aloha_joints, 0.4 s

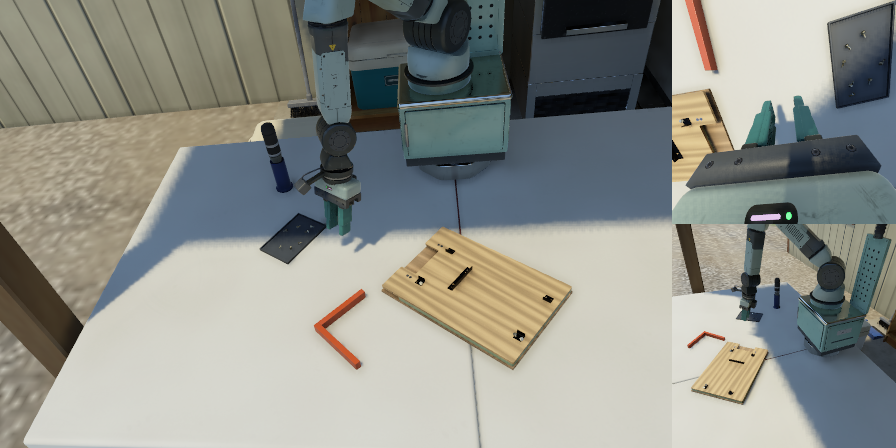R joints 37 43 2 127 -145 2 -34, 339 -270 848, 17 -12 -98, -60 -80 0, 28. Camera 1205 -51 1654, -72 -19 -67, -10 98 -16
[0.643, 0.757, 0.034, 2.215, -2.526, 0.042, -0.594, 0.30]

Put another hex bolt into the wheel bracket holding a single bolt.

[0.600, 0.847, -0.300, 2.002, -2.491, -0.377, -0.778, 0.30]
